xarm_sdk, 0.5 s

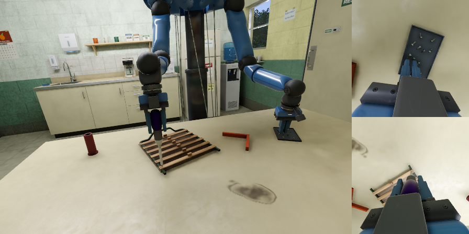R 687 -222 183, 19 4 -98, 18 -98 0, 40. L 463 358 37, -25 6 -97, 22 97 1, 8. Base. Camera 1224 -130 412, -94 -4 -33, -2 100 -8
right.set_servo_cartesian([687.0, -221.9, 183.3, -179.9, -11.1, 10.1])
right.set_gripper_position(362)
left.set_servo_cartesian([463.4, 358.4, 37.2, 179.6, -14.8, 167.2])
left.set_gripper_position(72)
base.move(0.0, 0.0, 0.0)

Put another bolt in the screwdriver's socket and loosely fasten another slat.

right.set_servo_cartesian([690.4, -225.5, 186.5, -179.9, -10.9, 10.1])
right.set_gripper_position(271)
left.set_servo_cartesian([467.7, 357.2, 17.4, 179.6, -14.9, 165.3])
left.set_gripper_position(81)
base.move(0.0, -0.1, 0.0)
